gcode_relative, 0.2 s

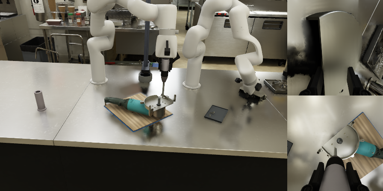R 454 110 285, 19 0 -98, 0 -100 0, 38. L 200 700 43, -46 52 -72, -47 54 69, 42. Camera 1468 48 674, -88 -3 -48, -5 100 3

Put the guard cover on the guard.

T1 G91 G1 X0.0 Y0.0 Z0.0 A0.0 B0.0 C0.0 S0.0
T2 G91 G1 X-0.4 Y0.8 Z-0.1 A0.4 B0.2 C0.0 S42.0
